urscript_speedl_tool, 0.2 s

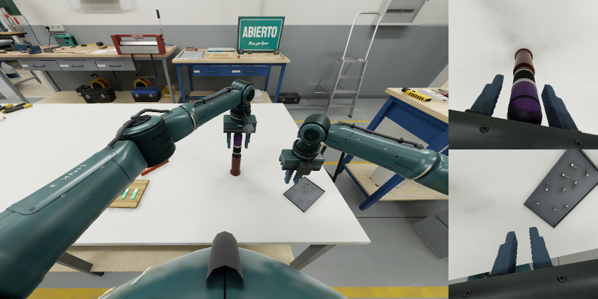R 231 432 326, 1 100 -1, 100 -1 -3, 19. L 52 390 462, 0 100 1, -100 0 0, 56. Base. Head 0 42. Camera 554, 0 67 74, 100 0 0

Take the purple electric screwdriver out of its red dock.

speedl(in_tool([0.000, 0.000, 0.000, 0.00, 0.00, 0.00]), a=5) # right
rq_move(210) # right
speedl(in_tool([0.000, 0.000, 0.000, -0.01, 0.00, 0.05]), a=5) # left
rq_move(218) # left
set_base([0.000, 0.000, 0.00])
set_head([0.00, 0.00])
